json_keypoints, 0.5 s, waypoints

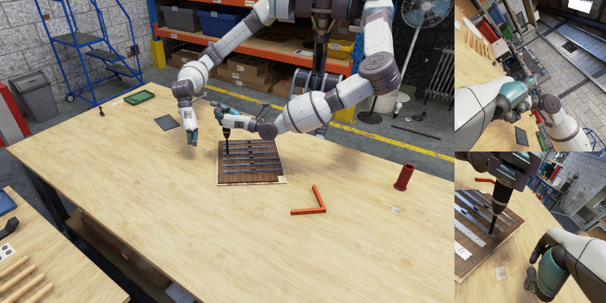R 690 -367 62, 0 1 -100, 81 59 1, 0, tips 24 43 133, 27 74 135, 9 54 93. L 599 -275 222, -50 -86 5, -86 50 -2, 0, tips 84 -117 98, 32 -52 93, 7 -45 84. Base. Camera 1591 313 844, -70 -39 -60, -47 88 -3
{"right": {"points": [689.2, -367.4, 181.6, 681.5, -372.7, 61.5, 697.8, -360.7, 61.7], "thumb": [24.0, 43.3, 132.9], "index": [26.7, 73.7, 135.3], "middle": [8.6, 54.0, 93.0]}, "left": {"points": [659.3, -171.7, 215.6, 590.4, -270.2, 222.0, 607.7, -280.3, 222.4], "thumb": [83.7, -117.4, 98.3], "index": [31.5, -51.8, 92.5], "middle": [7.0, -45.2, 84.0]}, "base": [0.0, 0.0, 0.000]}

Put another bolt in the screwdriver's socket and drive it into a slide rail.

{"right": {"points": [689.7, -367.5, 181.4, 681.7, -372.9, 61.3, 698.3, -360.7, 61.5], "thumb": [24.0, 43.0, 133.7], "index": [26.9, 73.2, 135.6], "middle": [8.6, 54.1, 93.1]}, "left": {"points": [660.6, -170.4, 217.8, 591.2, -268.5, 225.3, 608.4, -278.7, 225.6], "thumb": [82.6, -117.8, 98.4], "index": [31.5, -51.9, 88.6], "middle": [7.3, -48.0, 78.7]}, "base": [-0.1, 0.0, 0.000]}
